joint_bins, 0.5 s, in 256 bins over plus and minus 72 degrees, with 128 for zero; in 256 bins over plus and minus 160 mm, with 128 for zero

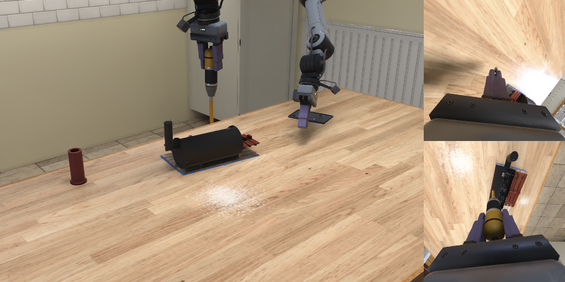R joints 91 63 -120 115 -59 -6 34, 374 -309 318, -3 12 -99, -97 -24 0, 36. L joints 24 21 -66 65 -26 -20 -66, 439 27 75, 26 -46 -85, 34 -78 53, 2. Torso joints 665. Base. Camera 1435 -1183 647, -71 59 -38, 64 77 -1

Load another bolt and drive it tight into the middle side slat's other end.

128 128 128 128 128 128 128 0 130 131 109 124 159 151 83 0 128 128 128 128
